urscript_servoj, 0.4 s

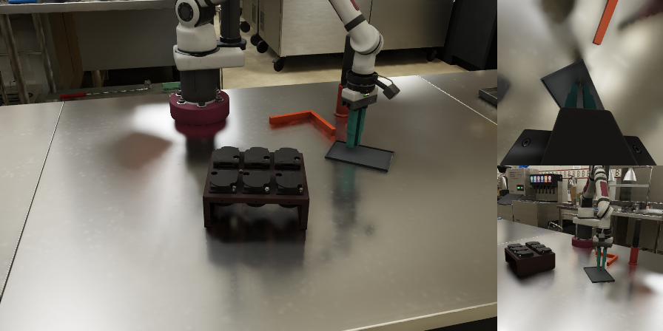R joints -48 49 90 -12 47 -167, 306 335 26, 1 0 -100, -38 92 0, 10. Camera 1201 -133 531, -84 19 -51, 22 98 1
servoj([-0.8301, 0.8622, 1.5738, -0.2144, 0.8194, -2.9081])
rq_move(223)

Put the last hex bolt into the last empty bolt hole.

servoj([-0.8033, 0.9205, 1.4770, -0.1950, 0.9478, -2.9638])
